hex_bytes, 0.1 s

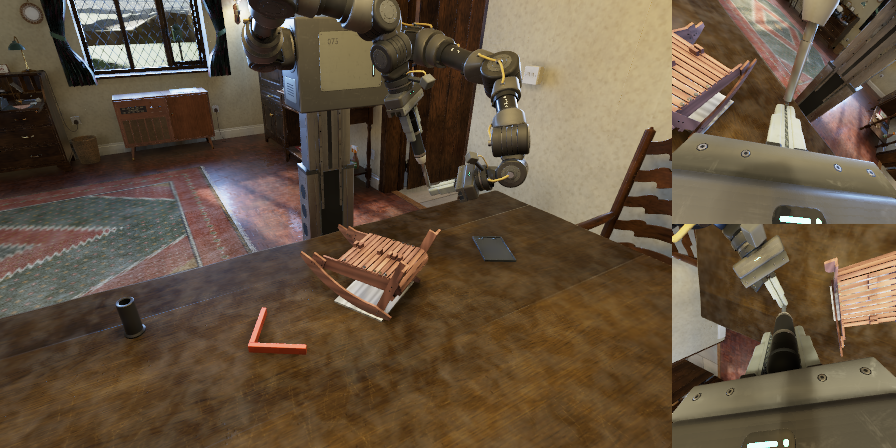R 199 253 980, 35 93 10, -55 29 -79, 31. L 273 423 997, -83 40 40, 32 -25 91, 2. Base. Camera 657, -1 47 88, 100 2 0

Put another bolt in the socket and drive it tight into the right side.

800800800800800800FFF809805800800800800FF6800800800
